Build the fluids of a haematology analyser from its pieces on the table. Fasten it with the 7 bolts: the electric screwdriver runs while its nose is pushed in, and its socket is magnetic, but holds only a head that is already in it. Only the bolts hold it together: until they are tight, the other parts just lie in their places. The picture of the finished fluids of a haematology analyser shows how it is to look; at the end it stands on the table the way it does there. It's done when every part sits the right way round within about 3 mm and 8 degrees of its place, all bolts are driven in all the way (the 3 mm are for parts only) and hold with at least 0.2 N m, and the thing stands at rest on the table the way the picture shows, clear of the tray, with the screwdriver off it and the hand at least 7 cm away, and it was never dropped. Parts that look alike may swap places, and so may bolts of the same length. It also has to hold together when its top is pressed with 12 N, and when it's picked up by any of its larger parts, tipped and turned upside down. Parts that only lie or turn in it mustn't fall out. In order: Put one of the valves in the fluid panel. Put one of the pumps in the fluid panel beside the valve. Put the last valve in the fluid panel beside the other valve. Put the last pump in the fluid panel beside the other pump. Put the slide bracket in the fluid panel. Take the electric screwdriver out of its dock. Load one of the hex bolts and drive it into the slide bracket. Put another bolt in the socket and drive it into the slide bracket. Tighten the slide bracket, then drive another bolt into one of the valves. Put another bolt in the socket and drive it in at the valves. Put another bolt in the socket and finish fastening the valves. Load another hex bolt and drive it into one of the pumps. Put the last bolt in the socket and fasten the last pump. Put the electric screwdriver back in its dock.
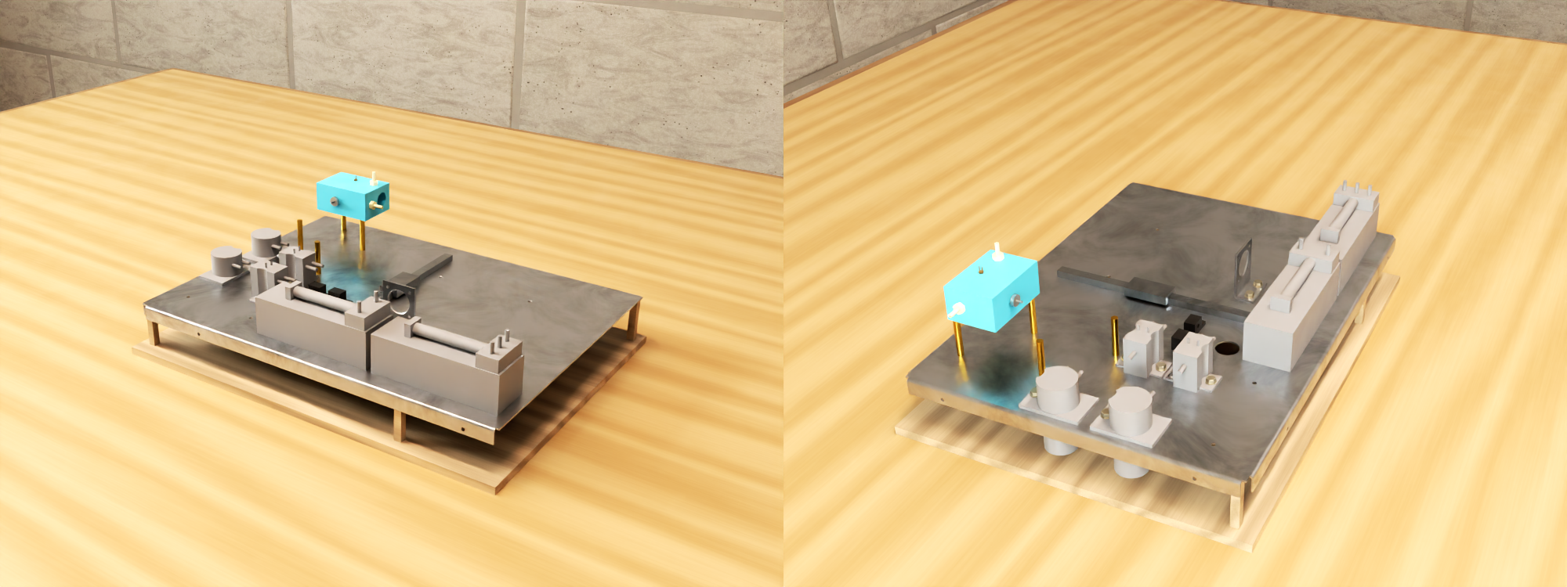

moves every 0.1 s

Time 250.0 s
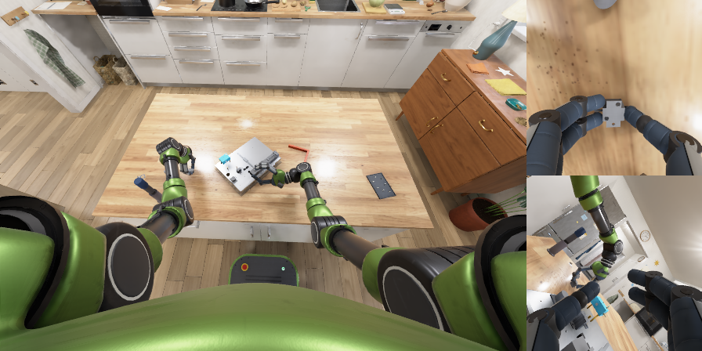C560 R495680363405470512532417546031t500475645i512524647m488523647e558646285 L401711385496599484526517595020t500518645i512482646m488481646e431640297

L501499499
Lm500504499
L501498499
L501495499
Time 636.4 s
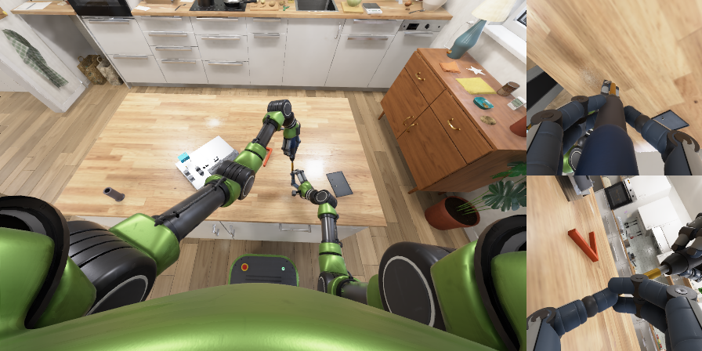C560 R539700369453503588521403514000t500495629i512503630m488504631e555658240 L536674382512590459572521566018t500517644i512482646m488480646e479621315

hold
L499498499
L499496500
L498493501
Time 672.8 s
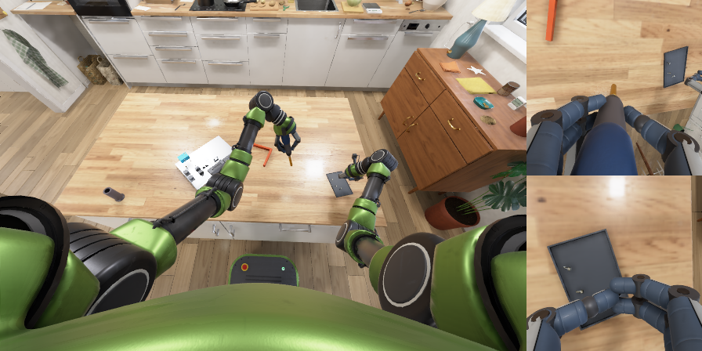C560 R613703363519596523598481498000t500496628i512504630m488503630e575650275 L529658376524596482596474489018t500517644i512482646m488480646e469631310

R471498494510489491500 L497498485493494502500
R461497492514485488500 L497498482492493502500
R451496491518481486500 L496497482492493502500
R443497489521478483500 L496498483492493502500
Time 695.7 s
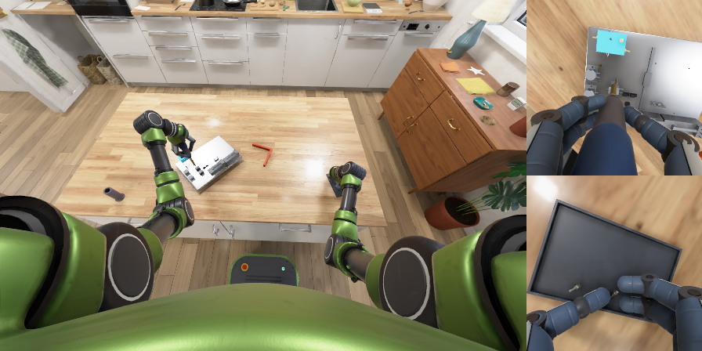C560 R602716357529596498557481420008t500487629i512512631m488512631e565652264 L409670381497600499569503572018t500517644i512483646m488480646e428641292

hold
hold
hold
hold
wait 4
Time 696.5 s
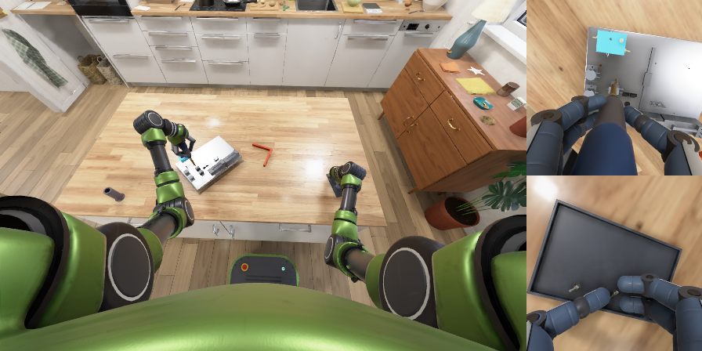C560 R602716357529596498557481420008t500487629i512512631m488512631e565652264 L409670381497600499569503572018t500517644i512483646m488480646e428641292

hold
hold
hold
hold
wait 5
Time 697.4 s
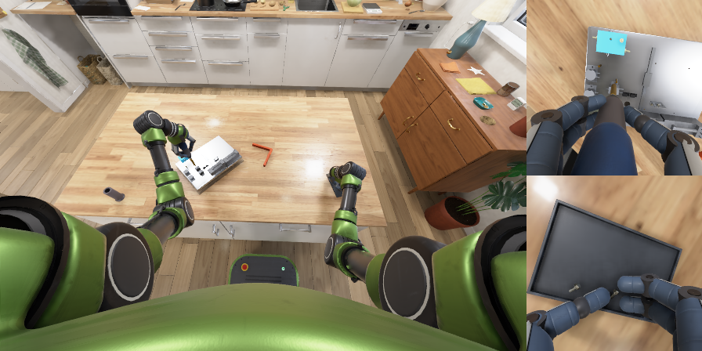C560 R602716357529596498557481420008t500487629i512512631m488512631e565652264 L409670381497600499569503572018t500517644i512483646m488480646e428641292

hold
hold
hold
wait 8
R501501499 L501501499
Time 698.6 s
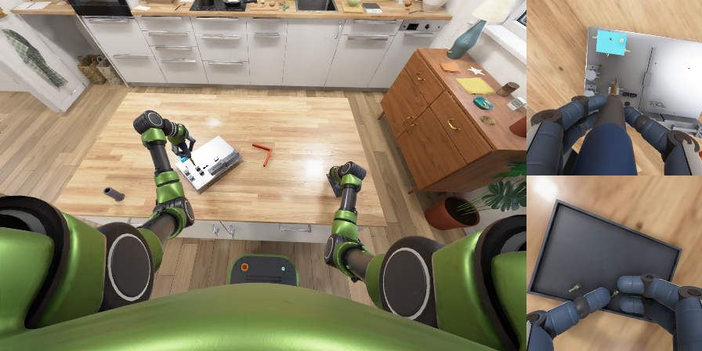C560 R602716357529596498557481420008t500487629i512512631m488512631e565652264 L409670381497600499569503572018t500517644i512483646m488480646e428641292

R501503499 L502503498
R500504499 L502504498
R500503499 L501504498
R500502498 L501506499
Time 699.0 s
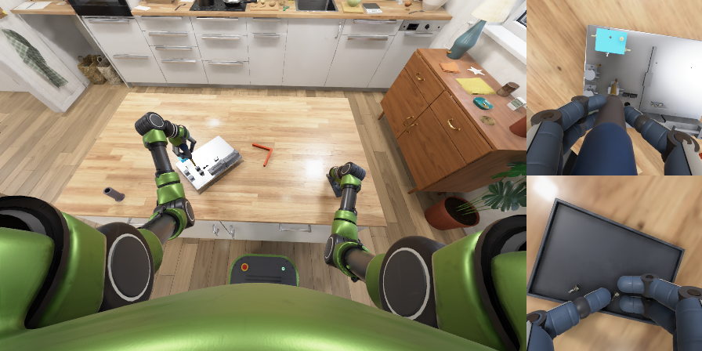C560 R602717358529596498557482420007t500488629i512512631m488512631e566652264 L409672380497600499569503572018t500517644i512483646m488480646e429642291

Rt500504501i500495500m500495500 L501507499
R500501498500501500500 L501508499
Rt500504501i500495500m500495500 L501507499
Rt500504501i500495500m500495500 L501505499
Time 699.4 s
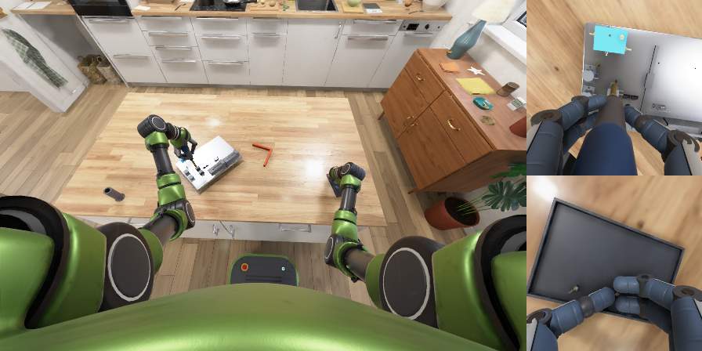C560 R602717358529596498557482420000t500492629i512507631m488508631e566652264 L409675380497600499569503572018t500517644i512483646m488480646e429642290

Rt500501499i500499499m500498499 L500503499
Rt500503498i500497498m500497498 L500502499
Rt500505497i500496498m500495498 L500501499
L500501499
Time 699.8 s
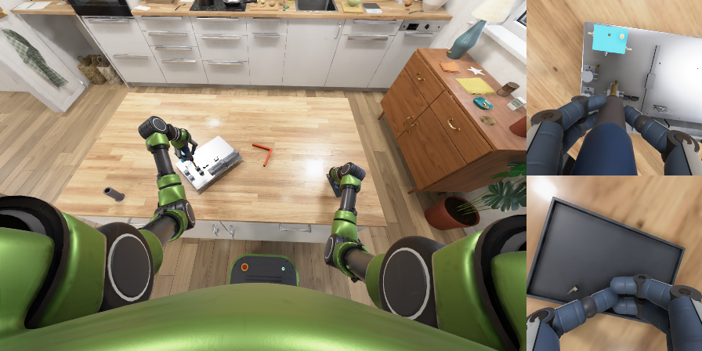C560 R602717357529596498557481420000t500495628i512505629m488505629e565652264 L409676380497600499569503572018t500517644i512483646m488480646e429642290

hold
L501501499
Ri500497499
L501500499
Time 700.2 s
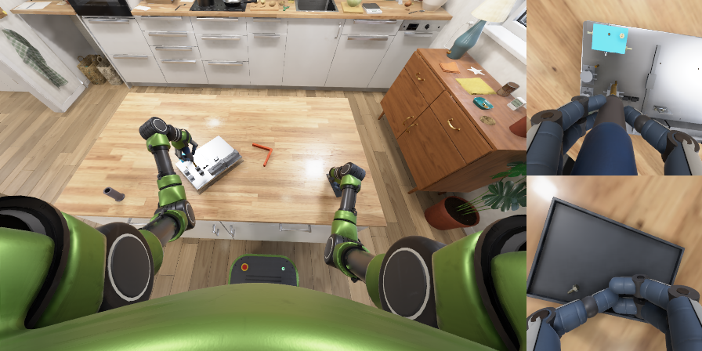C560 R602717357529596498557481420000t500495628i512504630m488504630e565652264 L409677381497600499569503572018t500517644i512483646m488480646e429642290

hold
Rt500504498 L500499499
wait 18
Lt500472485
hold
hold
hold
hold
hold
hold
hold
hold
hold
hold
hold
hold
hold
hold
hold
L501499499
hold
hold
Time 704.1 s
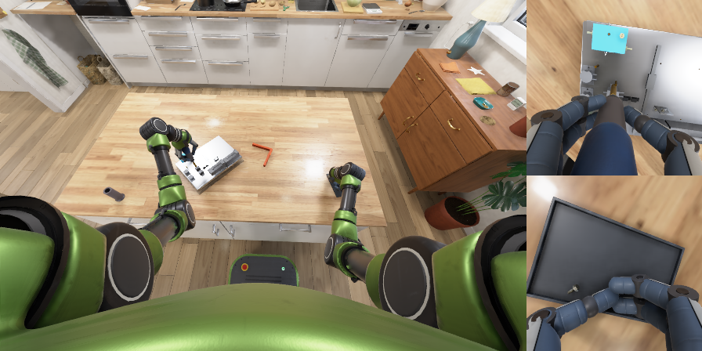C560 R602717357529596498557481420000t500496628i512504630m488504630e565652264 L409678381497600499569503572018t500516644i512483646m488480646e429642290

L500499499
hold
hold
hold
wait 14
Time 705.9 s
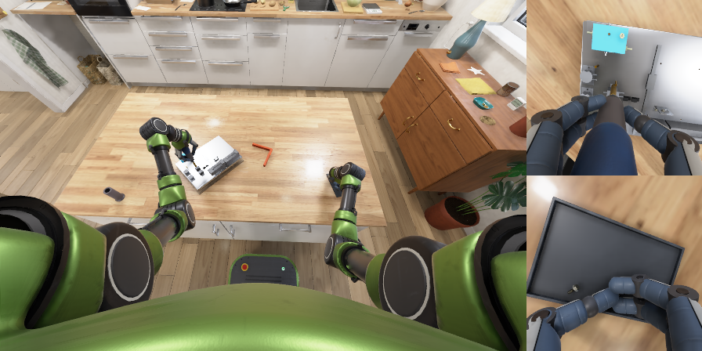C560 R602717358529596498557482420000t500496628i512504630m488504630e565652264 L409678381497600499569503572018t500516644i512483646m488480646e429642290

hold
hold
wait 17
R501498499 L500500499
R501495499 L500502499
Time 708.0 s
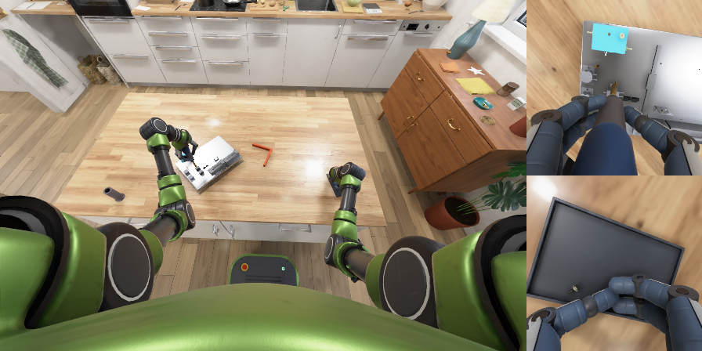C560 R602717357529596498557481420000t500495628i512504630m488504630e565652264 L409678381497600499569503572018t500516644i512483646m488480646e429642290

R501491499m500496498 L500503499
R500487499t500503498m500497498 L500505499
R499484499i500498499 Lt500472486
R497481498 L500504498
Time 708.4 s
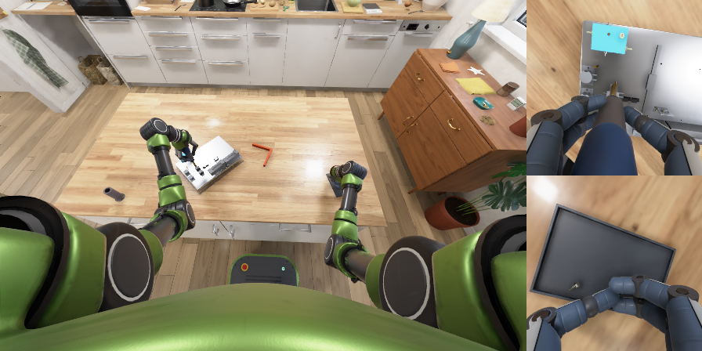C560 R602713357529596498557482420000t500496628i512504630m488504630e565652264 L409678381497600499569503572018t500516644i512482646m488480646e429642290

R496478497 L500504498
R496476497
R496475497 L500504499
R496476497 L500505499
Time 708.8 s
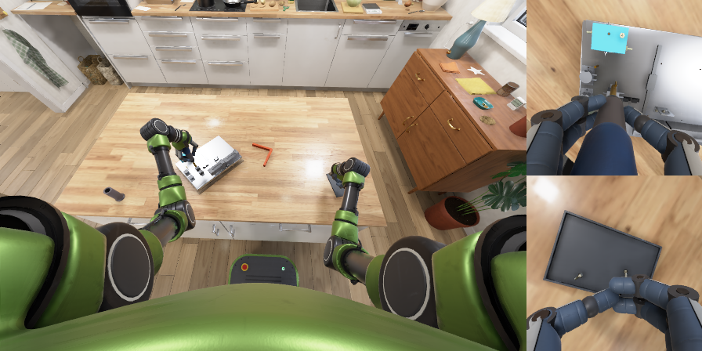C560 R601706357529596498557482420000t500496628i512504630m488504630e564652263 L409678381497600499569503572018t500516644i512483646m488480646e429643290

R497480497
R498485498
R499491499 L500505499
hold
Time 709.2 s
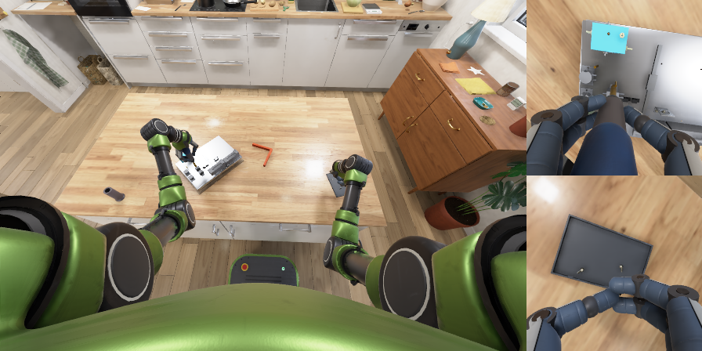C560 R600700356529596498557482420000t500496628i512504630m488504630e564653262 L409679381497600499569503572018t500516644i512482646m488480646e429643290

L500505498
L500505498
L500506498
hold
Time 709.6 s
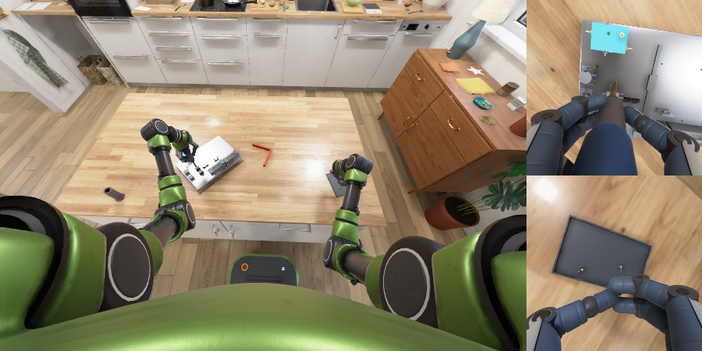C560 R600700356529596498557482420000t500496628i512504630m488504630e564653262 L409679381497600499569503572018t500516644i512483646m488480646e429643290

hold
L500506498
L500507499
hold
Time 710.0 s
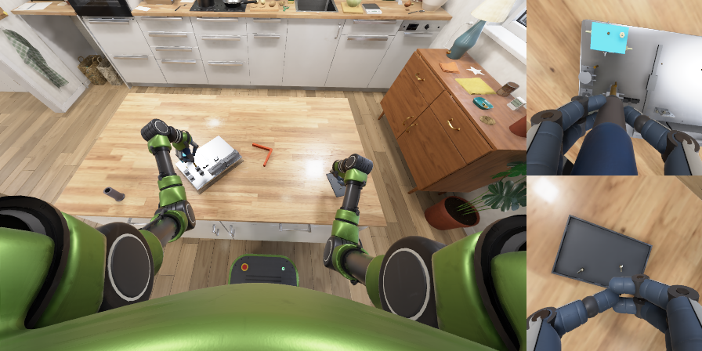C560 R600703359529596498556482420000t500496628i512504630m488504630e564655265 L409682384497600499569503572018t500516644i512483646m488480646e429645293

L500507498
L500507498
L500508498
hold
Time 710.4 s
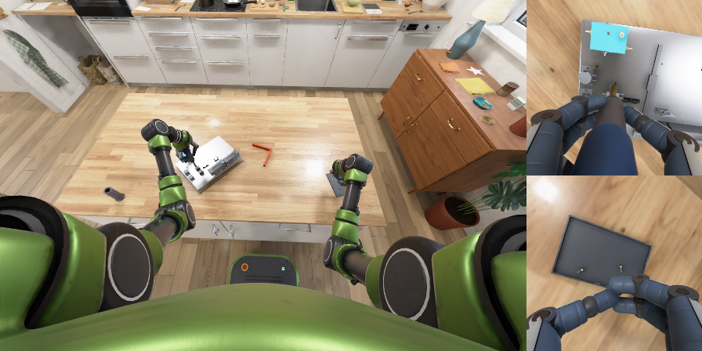C560 R600703359529596498556482420000t500496628i512504630m488504630e564655265 L409682384497600499569503572018t500516644i512483646m488480646e429645293

L500508498i500522491
hold
L500509498
hold
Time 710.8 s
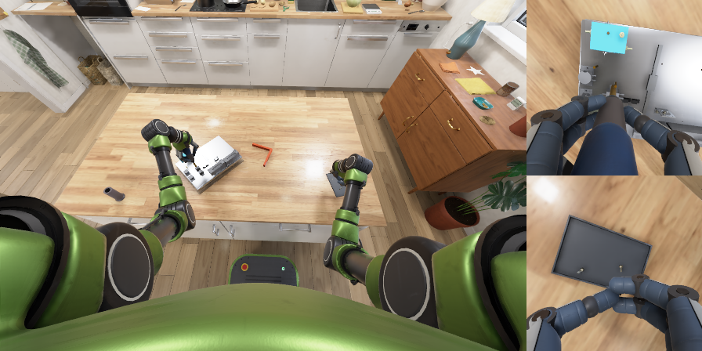C560 R600703359529596498556482420000t500496628i512504630m488504630e564655265 L409682384497600499569503572018t500516644i512483646m488480646e429645293

hold
hold
hold
L500509498500500500500
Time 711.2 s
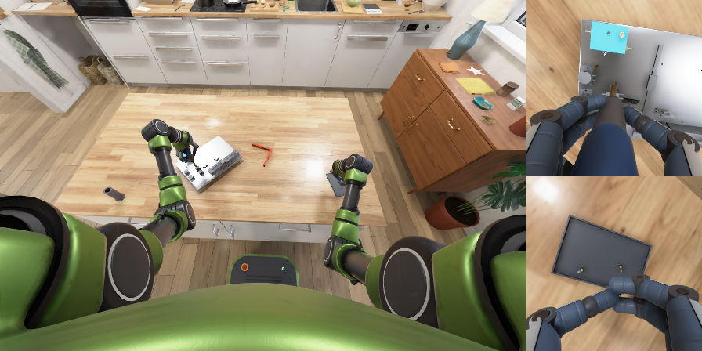C560 R600703359529596498556482420000t500496628i512504630m488504630e564655266 L409682384497600499569503573018t500516644i512482646m488480646e429645293

hold
L500507497
L500501497t500471485m500526490
L500495498
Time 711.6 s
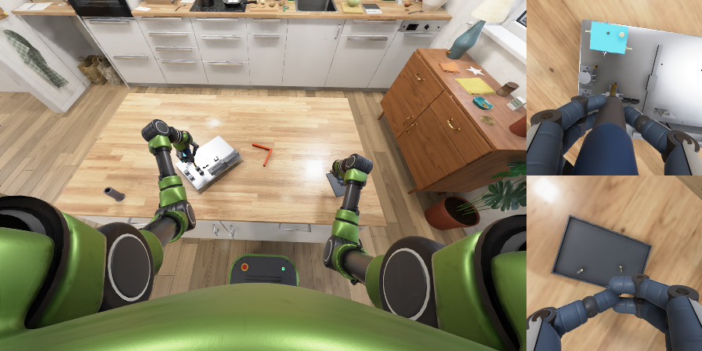C560 R600703359529596498556482420000t500496628i512504630m488504630e564655265 L409682384496600500569503572018t500516644i512482646m488480646e429645293

L499490498
L499488498
L499488499
L500487499m500526489
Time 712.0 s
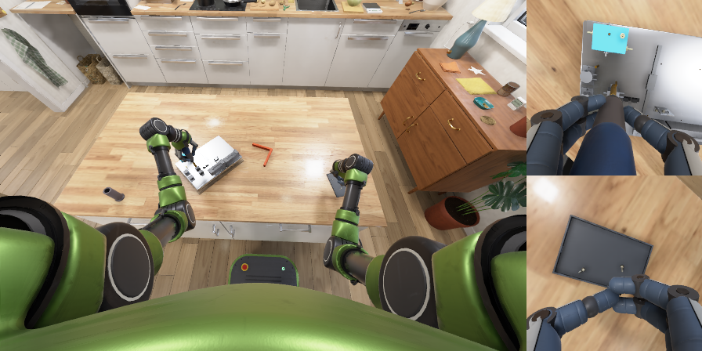C560 R600700356529596498557481420000t500496628i512504630m488504630e565652262 L409677380497600499569503573018t500516644i512482646m488480647e429642289

hold
hold
hold
L500499500
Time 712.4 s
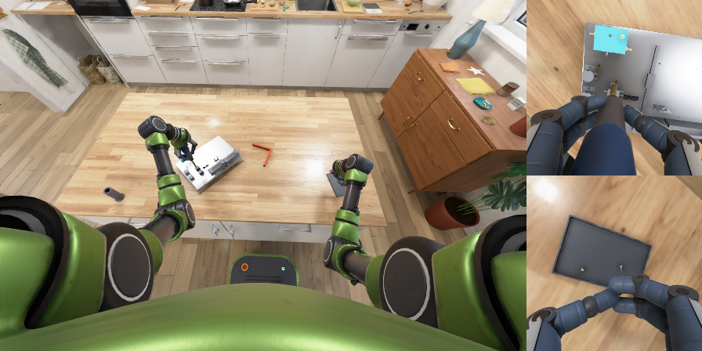C560 R600700356529596498557482420000t500496628i512504630m488504630e564653262 L409675381497600499569503573018t500516644i512482646m488480647e429642290

hold
hold
hold
hold
hold
hold
hold
hold
hold
hold
hold
hold
hold
hold
hold
hold
hold
hold
hold
hold
hold
hold
Lm500527488
hold
hold
hold
hold
hold
hold
hold
hold
Lt500472485
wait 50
Lt500472486
hold
hold
hold
hold
hold
hold
hold
hold
hold
hold
hold
hold
hold
hold
hold
hold
hold
hold
hold
hold
hold
hold
hold
Lm500528487
hold
hold
hold
hold
hold
hold
R499499499501499499500 L500497499
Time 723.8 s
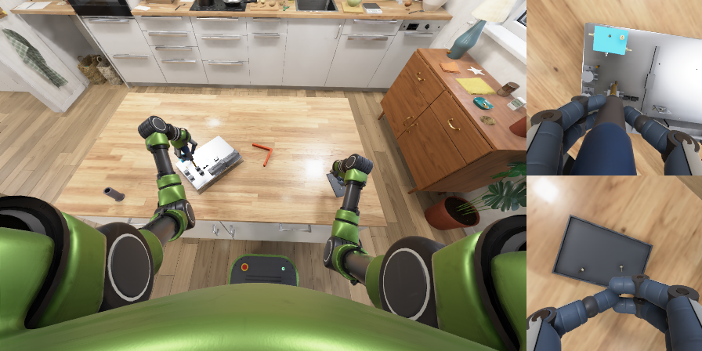C560 R600700356529596498557481420000t500496628i512504630m488504630e564653262 L409676381497600499569503573018t500517644i512482646m488480647e429642290

R492499500503495496500 L501491499
R483499501505490493500 L501484499
R473499502508485489500 L500477499
R464499503510481487500 L501472499
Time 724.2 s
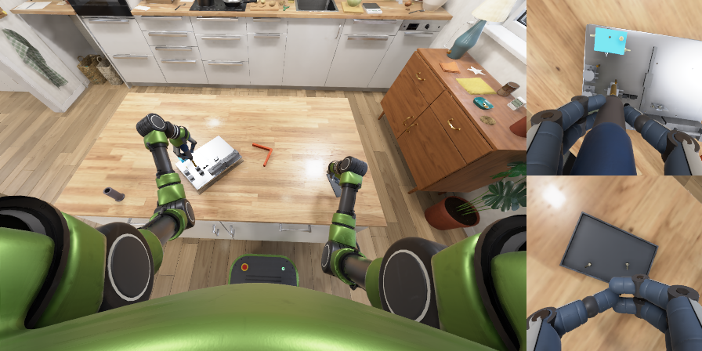C560 R596700357535593506563481425000t500496628i512504630m488504630e562654258 L409672381497600499569503573018t500517644i512482646m488480647e429642291

R456499503513476483500 L509466499499502499500
R450498504514473481500 L521462498498505498500
R448498504516471480500 L538465499497507498500
R447498504516470479500 L552473498497509498500
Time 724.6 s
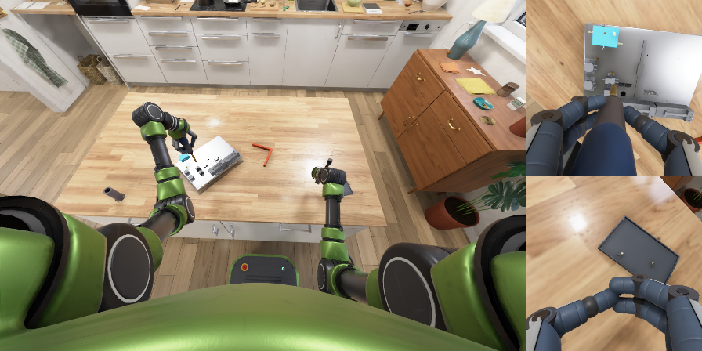C560 R580699359549581533578476443000t500496628i512504630m488504630e557655245 L415660381498600498572503569018t500517644i512482646m488480647e430640295

R448499504516470479500 L562482498496510497500
R448499504516469479500 L565487498496510497500
R448500505516469480500 L566491498496510497500
R448500505516469479500 L567493498497510497500
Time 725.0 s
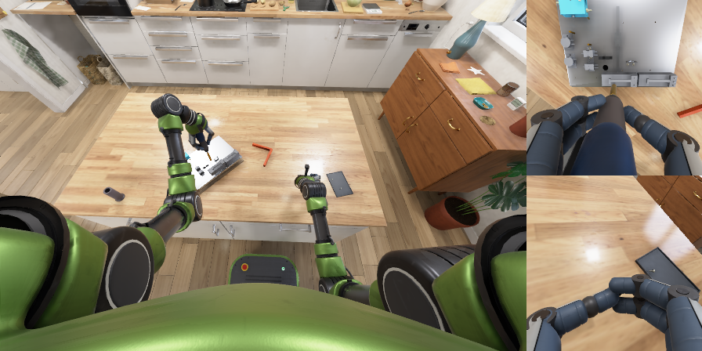C560 R561698362549559564587463468000t500496628i512504630m488504630e557655234 L437656380500600493580504560018t500517644i512482646m488480647e437639298

R448500505516469479500 L567495498497510497500
R448500505516469479500 L566496498497510497500
R449500506516469480500 L566496497496510497500
R449500506516470480500 L566497498497510497500
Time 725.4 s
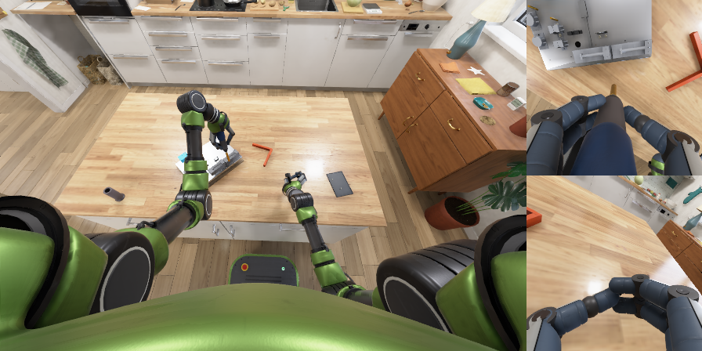C560 R543698365533534588583445491000t500496628i512504630m488504630e559655231 L460655380502599489587503550018t500517644i512482646m488480647e445638300

R450499506516470480500 L566497498497510496500
R452499507516471480500 L566497498497510496500
R456498506515473481500 L564496497497510497500
R461498505513476483500 L562496497497510497500
